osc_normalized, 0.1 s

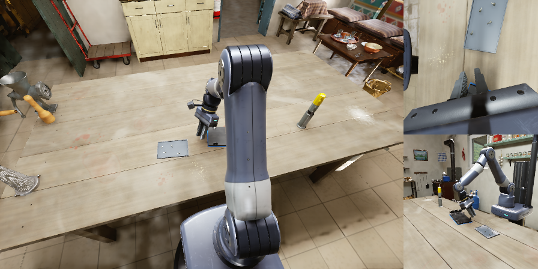R 486 16 74, -31 36 -88, 92 34 -19, 19. Base. Camera 15 134 689, 60 -16 -78, -25 -97 0

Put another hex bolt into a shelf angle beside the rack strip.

[0.029, 0.126, -0.001, 0.130, 0.048, 0.088, 0.58, 0.000, 0.000, 0.000]
